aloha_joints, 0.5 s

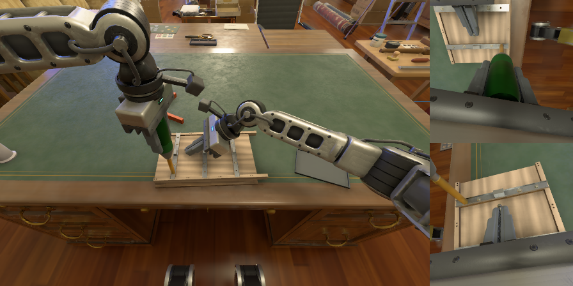R joints 53 24 -70 89 -91 53 -45, 437 71 51, -3 76 -65, 100 4 0, 2. L joints 97 39 -91 117 -84 91 -24, 371 115 173, -1 0 -100, -98 21 1, 37. Torso joints 356. Base. Head 0 50. Camera 117 0 464, 64 0 -77, 0 -100 0
[1.686, 0.674, -1.590, 2.036, -1.463, 1.582, -0.421, 0.34, 0.924, 0.413, -1.217, 1.548, -1.590, 0.920, -0.781, 0.01, 0.356, 0.000, 0.000, 0.000, -0.002, 0.872]

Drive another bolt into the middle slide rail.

[1.679, 0.678, -1.592, 2.038, -1.469, 1.570, -0.424, 0.00, 0.924, 0.412, -1.217, 1.547, -1.589, 0.920, -0.782, 0.00, 0.356, 0.000, 0.000, 0.000, -0.001, 0.872]
